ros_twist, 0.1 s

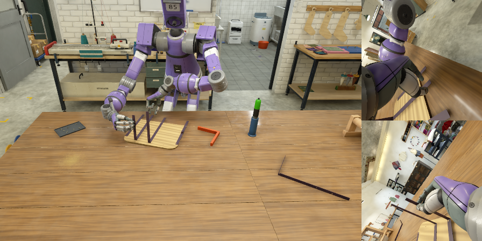R 612 -86 885, -2 100 5, 100 3 -9, 0, tips 16 38 124, 21 51 125, 5 52 124, -13 53 122. L 336 -78 805, 35 0 -94, 0 100 1, 10, tips 15 -28 124, 15 -65 126, 7 -43 74, -10 -41 66. Base. Camera 1623 426 1547, -84 -21 -50, -25 97 2

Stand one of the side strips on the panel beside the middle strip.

right_twist: {linear: {x: 0.000, y: 0.000, z: 0.000}, angular: {x: 0.00, y: 0.00, z: 0.00}}
right_gripper: {position: 0.000}
right_thumb: {thumb_x: 0.000, thumb_y: 0.000, thumb_z: 0.000}
right_index: {index_x: 0.000, index_y: 0.000, index_z: 0.000}
right_middle: {middle_x: 0.000, middle_y: 0.000, middle_z: 0.000}
right_ring: {ring_x: 0.000, ring_y: 0.000, ring_z: 0.000}
left_twist: {linear: {x: -0.004, y: -0.001, z: -0.064}, angular: {x: 0.00, y: 0.00, z: 0.00}}
left_gripper: {position: 0.010}
left_thumb: {thumb_x: 0.000, thumb_y: 0.000, thumb_z: 0.000}
left_index: {index_x: 0.000, index_y: 0.000, index_z: 0.000}
left_middle: {middle_x: 0.000, middle_y: 0.000, middle_z: 0.000}
left_ring: {ring_x: 0.000, ring_y: 0.000, ring_z: 0.000}
cmd_vel: {linear: {x: 0.000, y: 0.000}, angular: {z: 0.00}}
